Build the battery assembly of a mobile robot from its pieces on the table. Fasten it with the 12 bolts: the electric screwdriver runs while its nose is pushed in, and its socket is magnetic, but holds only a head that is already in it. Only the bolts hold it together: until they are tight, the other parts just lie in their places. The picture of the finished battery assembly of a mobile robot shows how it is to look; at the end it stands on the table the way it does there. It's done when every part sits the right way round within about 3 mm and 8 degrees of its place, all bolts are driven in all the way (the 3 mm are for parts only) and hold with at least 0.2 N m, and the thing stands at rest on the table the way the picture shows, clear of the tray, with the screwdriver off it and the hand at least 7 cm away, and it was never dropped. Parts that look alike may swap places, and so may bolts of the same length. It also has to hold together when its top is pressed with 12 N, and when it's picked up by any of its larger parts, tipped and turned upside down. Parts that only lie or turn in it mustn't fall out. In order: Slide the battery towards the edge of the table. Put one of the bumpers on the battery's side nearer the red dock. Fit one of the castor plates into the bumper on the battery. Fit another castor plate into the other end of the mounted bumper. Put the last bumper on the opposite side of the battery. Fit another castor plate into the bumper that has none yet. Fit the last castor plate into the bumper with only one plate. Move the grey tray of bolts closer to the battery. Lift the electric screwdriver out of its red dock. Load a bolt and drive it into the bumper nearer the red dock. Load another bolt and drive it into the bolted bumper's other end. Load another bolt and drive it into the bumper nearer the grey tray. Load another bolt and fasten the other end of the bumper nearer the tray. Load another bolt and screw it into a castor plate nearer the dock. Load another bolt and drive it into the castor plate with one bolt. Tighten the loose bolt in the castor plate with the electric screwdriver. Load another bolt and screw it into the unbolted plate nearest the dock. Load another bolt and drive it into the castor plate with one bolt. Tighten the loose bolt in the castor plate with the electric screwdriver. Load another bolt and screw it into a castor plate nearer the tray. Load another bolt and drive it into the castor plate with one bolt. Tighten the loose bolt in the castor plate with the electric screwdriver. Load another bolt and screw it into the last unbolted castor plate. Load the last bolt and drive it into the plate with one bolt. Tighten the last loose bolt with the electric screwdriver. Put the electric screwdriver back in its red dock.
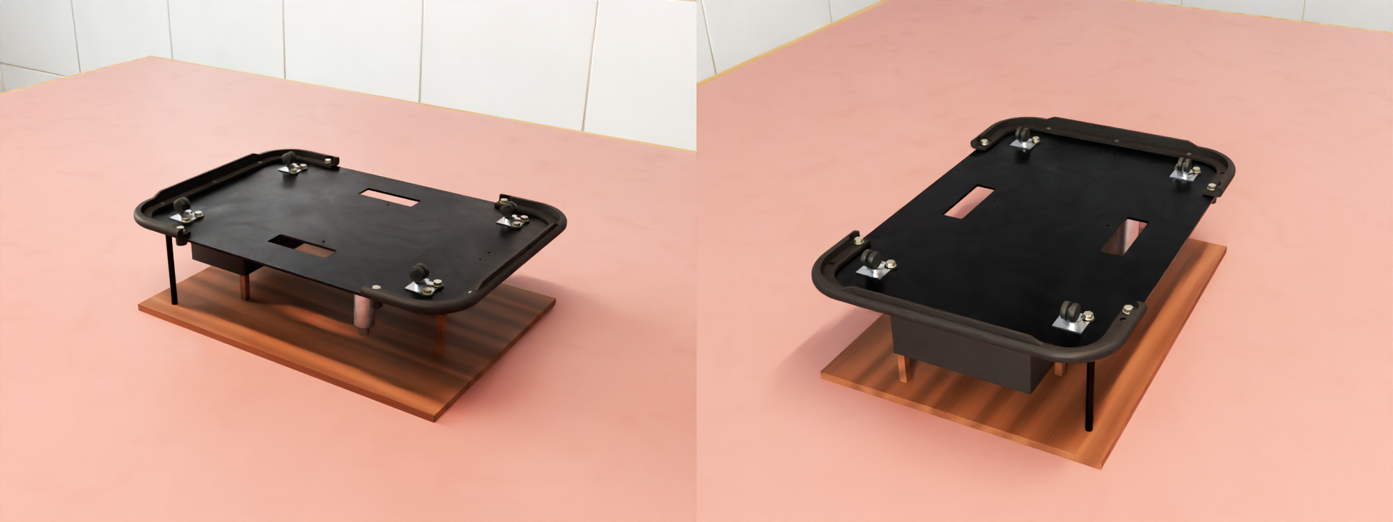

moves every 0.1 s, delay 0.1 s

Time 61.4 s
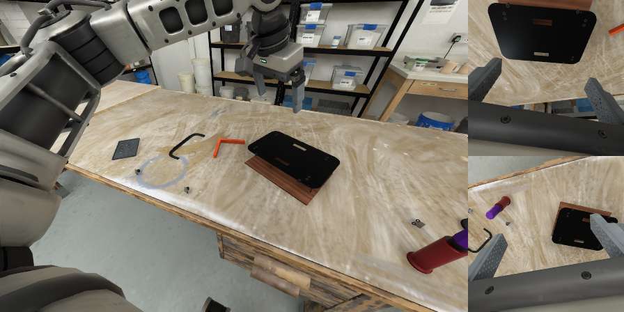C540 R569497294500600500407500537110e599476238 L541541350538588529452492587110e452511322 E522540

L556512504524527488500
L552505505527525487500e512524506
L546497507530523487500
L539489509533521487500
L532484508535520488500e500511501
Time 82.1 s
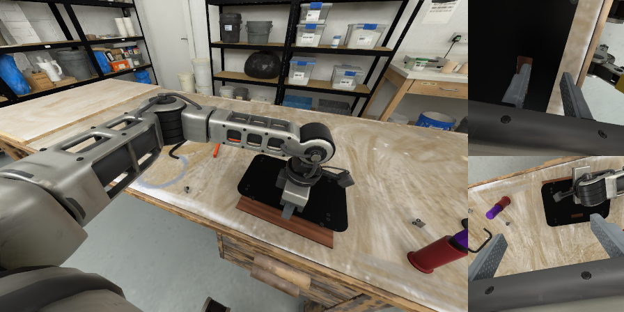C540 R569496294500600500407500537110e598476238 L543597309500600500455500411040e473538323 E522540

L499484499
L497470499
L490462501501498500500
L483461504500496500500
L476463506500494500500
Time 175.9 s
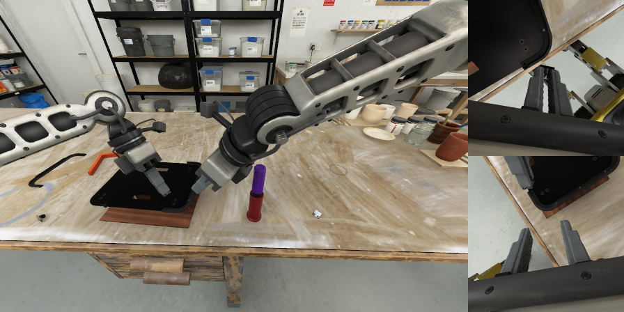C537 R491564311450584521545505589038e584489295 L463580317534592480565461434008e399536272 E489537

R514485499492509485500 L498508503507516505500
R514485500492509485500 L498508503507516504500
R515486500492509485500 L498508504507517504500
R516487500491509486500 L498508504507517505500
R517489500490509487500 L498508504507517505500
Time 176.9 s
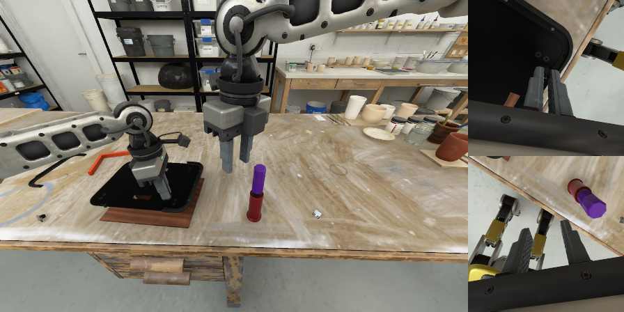C537 R512553312501599489576506565038e578485294 L460589321506600493511492401008e404536276 E489537

R524499502487510491500 L498508504507516505500
R524499501487509491500 L499506504506514504500
R523499501487509491500 L499505503504511503500
R522498501487510490500 L500503502503506502500
R522498502486510490500 L500501500501502500500
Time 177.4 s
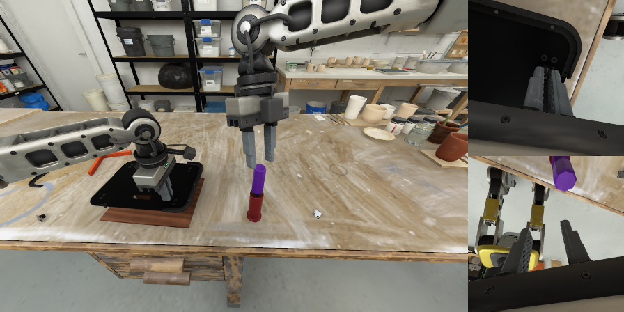C537 R523552312512593466586506550038e579489297 L460592323500600500492500400008e405537276 E489537

R523498502486509491500 L500500500
R523498501487509491500 L500500500500500500500
R525499502488511492500e504506502
R527500503489512493500 Le500497500
R530503504492514495500
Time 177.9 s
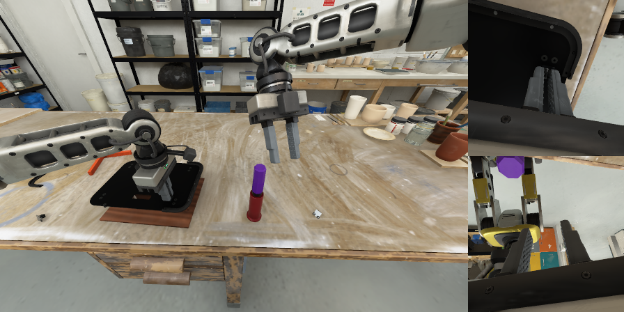C537 R538552314516579440596502528038e581494299 L460593323500600501491501400008e405537276 E489537

R531508505495517497500
R530515506497518498500e531520496
R527520507499518499500
R524525506500518500500e532526495
R521528505501518500500
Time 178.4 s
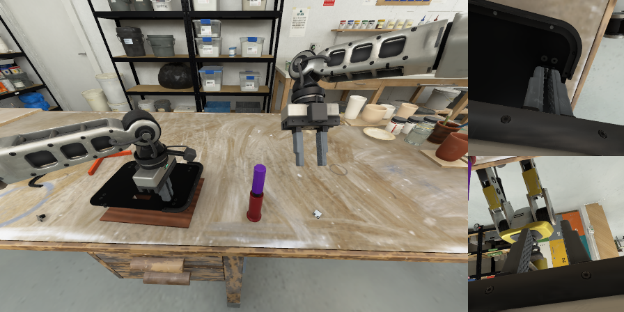C537 R552560317498576435600501497038e597502297 L460592323500600500491500400008e404536276 E489537

R519532505500518500500e528528494
R517534506500518500500e527532493
R517535506500519500500e525531491
R517535505500519500500e522527489
R517535506501518500500e519525488
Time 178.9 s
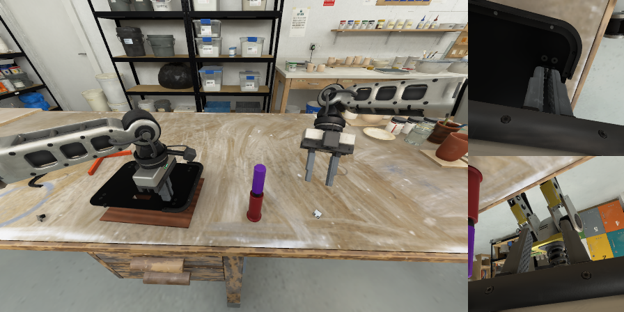C537 R563580320473576441591501459038e611518293 L460592323500600500491500400008e404536276 E489537

R517535507501518499500 Le500497500
R516535506500519499500e515521488
R516535506500519500500
R518536506500518500500
R517533507501518500500
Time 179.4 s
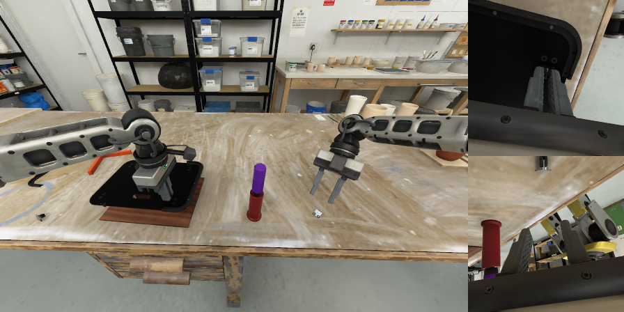C537 R572599324455576454572500430038e619528287 L460591323500600501491500400008e404536276 E489537

R515529506501516500500
R512523505500513500500
R507514503500507500500
hold
hold
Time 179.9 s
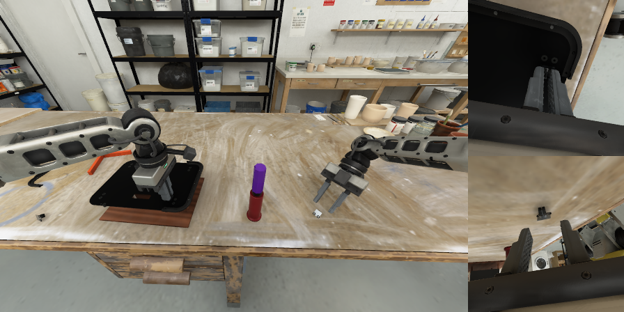C537 R576607325448576461560500420038e621532284 L460591323500600500491500400008e404536276 E489537

hold
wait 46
L502501500
L508502499
L513504498
L512506498
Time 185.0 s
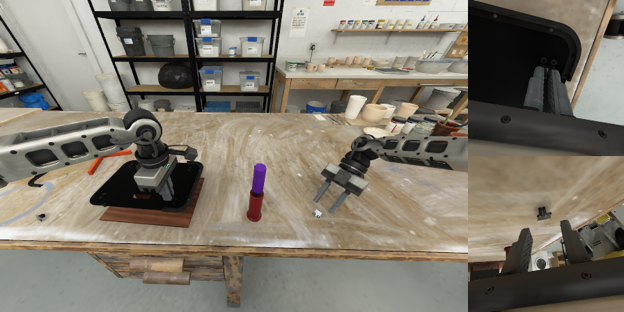C537 R576607325448576461560500420038e621532284 L462592322500600500491500400008e406536278 E489537

L508506498500501500500
L504505499
L501504500
hold
hold
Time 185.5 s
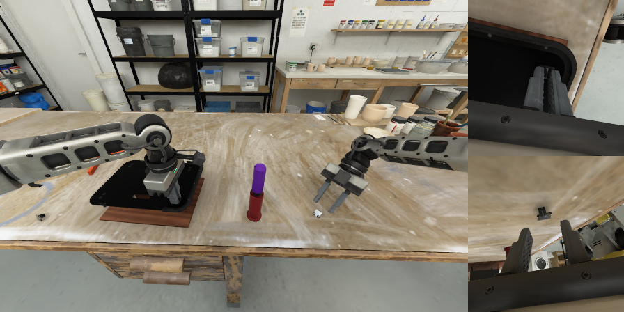C537 R576607325448576461560500420038e621532284 L465594322500600500490500400008e407537279 E489537

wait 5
L499502500500500500512
hold
L500501500
hold
hold
hold
hold
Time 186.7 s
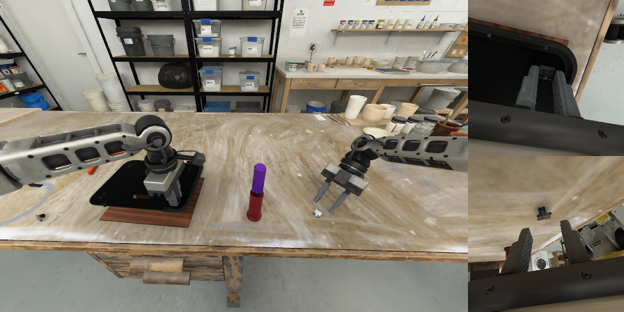C537 R576607325448576461560500420038e621532284 L465595322500600500490500400020e407537279 E489537

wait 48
R500500500500501500492
R496506497
R492513494
R491514494
R493511495
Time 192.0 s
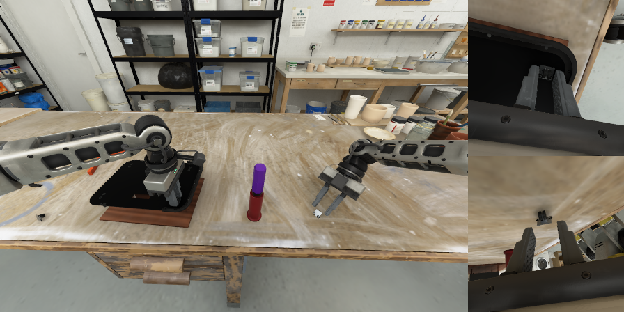C537 R573612323448576462560500420030e621534285 L465595322500600500490500400020e407537279 E489537

R496507496
hold
hold
R500500500500500500485
hold
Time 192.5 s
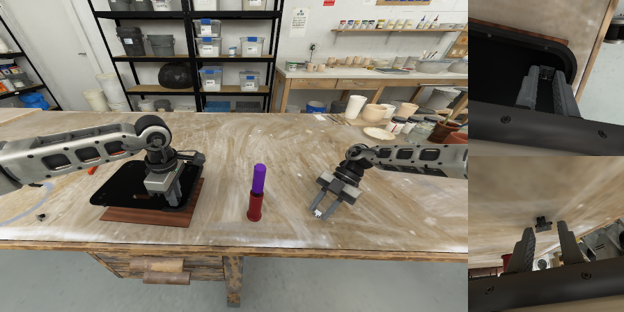C537 R572613322448576462560500420019e621534285 L465595322500600500490500400020e407537279 E489537

R500500500
hold
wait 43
L500500500500500500510
R500491500 L500491500
R499478501 L500478500
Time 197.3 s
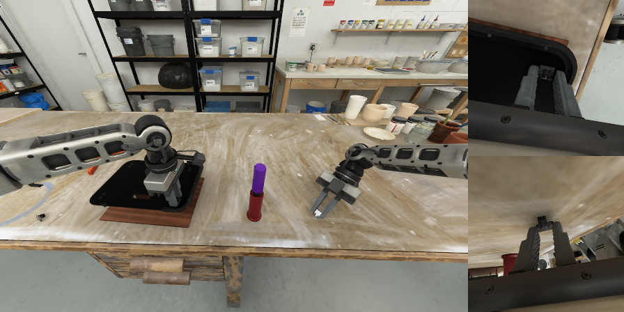C537 R572612322448576462560500420019e621534284 L465593322500600500490500400030e407537278 E489537

R493471504500496500500 L499472499499495501500
R483473508500489500500 L497474499498489502500
R475479512500484500500 L496482500498485503500
R472486514500482500500 L496490499498482503500
R471491515500482500500 L496494499497481503500
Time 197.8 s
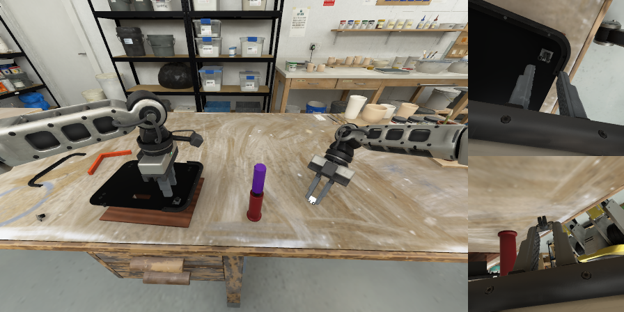C537 R561599328459576450577500437019e614530293 L464582321496600496515497401030e408531279 E489537

R471492516500482500500 L496495499497482503500
R471492515500481500500 L496496498497482503500
R471493514500481500500 L496496498497482504500
R471492513500481500500 L496495498498482504500
R471492511500481500500 L496495499498482503500e502493501
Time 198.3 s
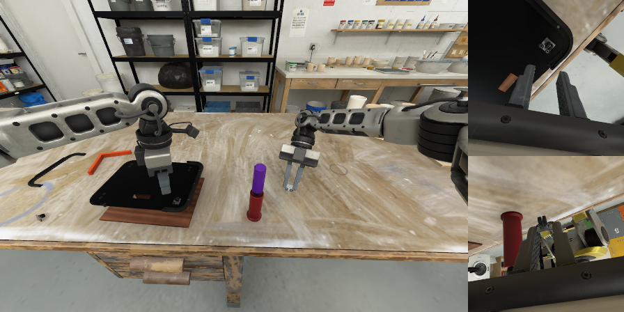C537 R547595335477576440594500465019e592530308 L462579321492599490545495411030e410529280 E489537

R470491509500482500500 L496495499497482503500
R470491506500482500500 L496495498497482503500
R469491505501481500500 L496496498498482504500
R468490504501481500500 L496495498498482504500e502489500
R469491503502482500500 L497495498497482503500
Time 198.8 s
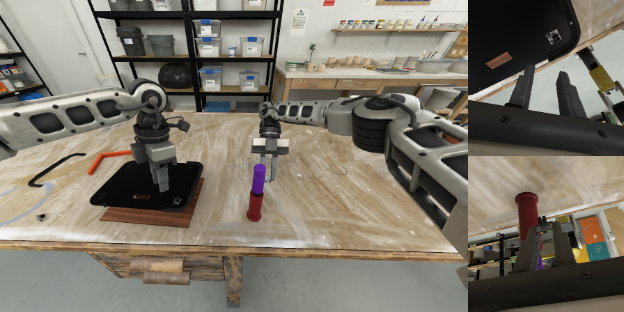C537 R530590339499577436600501500019e567531314 L459577320491598482573495432030e411526281 E489537

R470492502504482501500 L497495499498481503500e502491500
R471493501507483503500 L497495499498481503500
R474493500510485504500 L497494498497482503500
R477494499512487506500 L497495498497482503500
R479496497513488507500 L497496498497482503500e501490499
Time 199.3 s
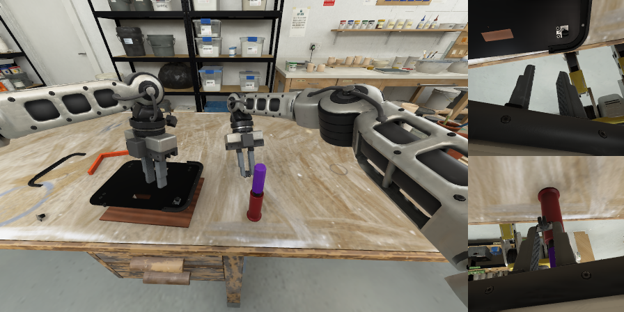C537 R515586339513586450595504530019e556526314 L458574319493596475593497462030e412523281 E489537

R480496497514489507500 L498496498497482503500
R480495497514490507500 L498495498497482502500
R480496497514490507500 L498495498497482500500e497496497
R480496497514490507500 L498495499497482499500
R480495497513490507500 L498495499497482499500
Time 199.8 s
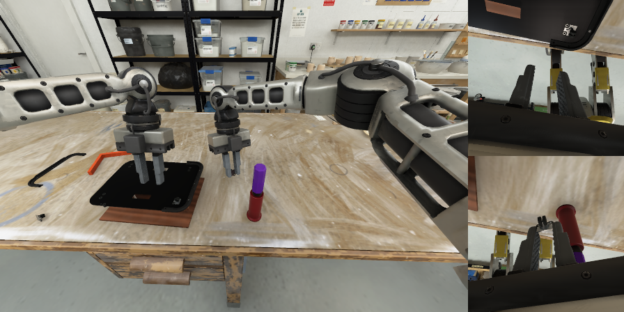C537 R504584337508597477586505550019e560517313 L457571318501595468600498496030e411519279 E489537

R479495497513489507500 L498495499496482498500
R479496496513489508500 L499495499496482498500
R479495495513490509500 L499495499497482498500
R480496493512490510500 L499495499497482498500
R480498492512490511500 L499495499496481498500
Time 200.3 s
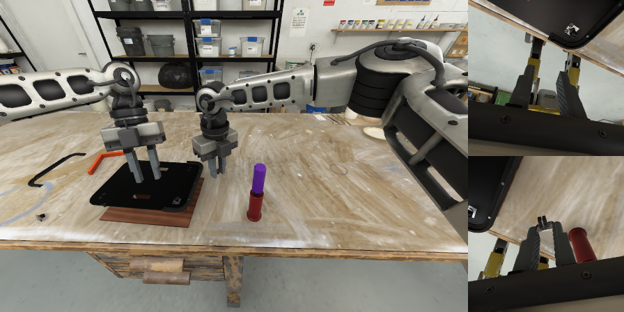C537 R493581334495600502574503567019e563512311 L456569317516592465595495531030e407520277 E489537

R481499492511490512500e510494498 L498495499496481497500
R481499491510490513500 L499495500497482497500
R481498489509490513500 L499495500497482498500
R481498489509490513500 L499495500496482498500
R481499489509490513500 L498494500496482498500
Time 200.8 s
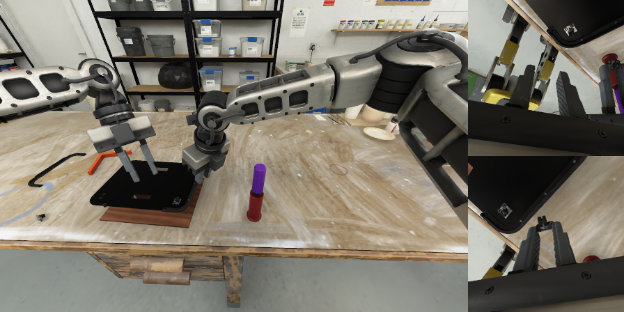C537 R481581329467593519557504582019e568511311 L455566317534588467576494565030e402520272 E489537

R482499489509490513500 L498495500497482498500
R482498489509491513500 L499495500497482497500
R482498488509491514500 L499495501497482497500
R482499487509490514500 L498495501496482498500
R482499486508490514500 L498495501496482498500
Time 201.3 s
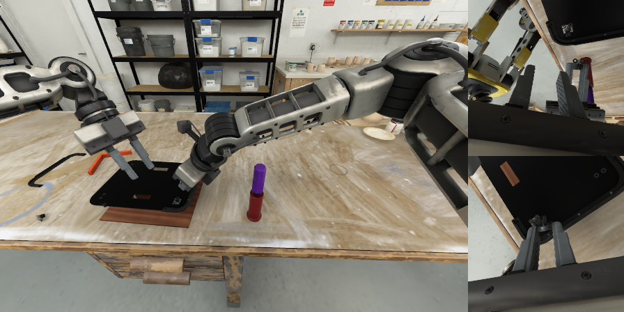C537 R472580323444579525542502591019e572514311 L454563317547585475552496585030e396521267 E489537

R482500486507490514500 L498496501497482498500
R483501486506490515500 L499497500497482498500
R486502487505491514500 L504504499497486498500
R490501490504492511500 L510514498498491499500
R494501494503495507500 L513519497499495499500
